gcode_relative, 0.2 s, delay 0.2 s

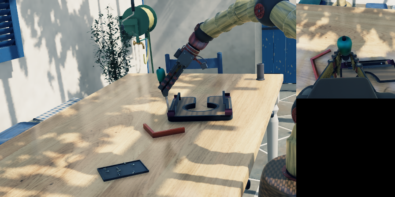R 625 -372 152, 61 12 -78, 19 -98 0, 30. Base. Camera 21 1320 591, 36 -89 -26, -93 -36 -8

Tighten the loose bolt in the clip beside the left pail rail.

G91 G1 X-8.4 Y-1.4 Z1.9 A0.5 B-3.6 C-0.1 S0.0
